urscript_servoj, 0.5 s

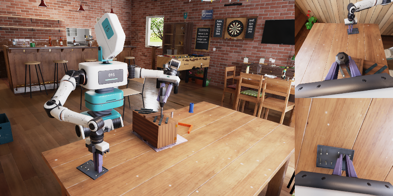R joints 60 43 -64 72 -112 88 -78, 544 -327 775, 0 0 -100, 98 22 0, 12. L joints 87 43 -63 88 -76 84 152, 539 121 1075, 15 -56 -82, -97 -26 0, 34. Torso joints 340. Base. Camera 1385 -744 1457, -72 63 -30, 65 76 4
servoj([1.0523, 0.7439, -1.1205, 1.2571, -1.9487, 1.5289, -1.3547]) # right
rq_move(231) # right
servoj([1.5214, 0.7464, -1.1008, 1.5329, -1.3274, 1.4654, 2.6502]) # left
rq_move(187) # left
set_torso([0.340])
set_base([0.000, 0.000, 0.0000])

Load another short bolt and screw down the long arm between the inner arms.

servoj([1.0473, 0.7474, -1.1216, 1.2629, -1.9495, 1.5239, -1.3520]) # right
rq_move(241) # right
servoj([1.5248, 0.7437, -1.1010, 1.5281, -1.3264, 1.4704, 2.6506]) # left
rq_move(207) # left
set_base([0.000, 0.000, -0.0002])
